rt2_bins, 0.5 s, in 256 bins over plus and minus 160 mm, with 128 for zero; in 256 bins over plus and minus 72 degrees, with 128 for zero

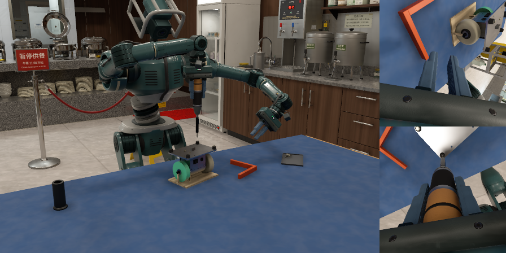R 366 35 329, 0 0 -100, -26 -97 0, 37. L 435 289 140, 1 -78 -63, -25 -61 75, 16. Base. Camera 1632 -723 590, -84 48 -26, 50 87 -1

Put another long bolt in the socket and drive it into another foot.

0 128 128 128 128 128 128 183 129 178 113 159 161 174 217 128 128 128
